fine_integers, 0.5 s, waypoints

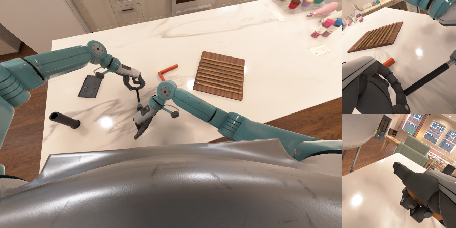R 277 108 30, -31 11 -94, -27 94 20, 0, tips 67 94 79, 22 40 69, 5 34 57. L 484 144 50, -33 -7 -94, -23 97 1, 0, tips 19 -39 106, 20 -51 108, 7 -45 63. Base. Head -4 68. Camera 136 -4 550, 37 -3 -93, -7 -100 0
27679,10806,2951,4414,-27998,-2324,0,6672,9421,7907,2171,4008,6884,507,3432,5726,48448,14357,5005,3243,-27830,452,0,1896,-3886,10606,2034,-5098,10782,674,-4494,6294,0,0,0,-678,11861

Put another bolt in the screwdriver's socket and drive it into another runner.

27674,10845,3054,4436,-28018,-2334,0,6348,9592,7905,2222,4272,6325,497,3896,5499,48360,14447,5048,3228,-27910,851,0,2009,-4394,10301,2060,-4602,10471,674,-4497,6285,-7,16,4,-671,11861
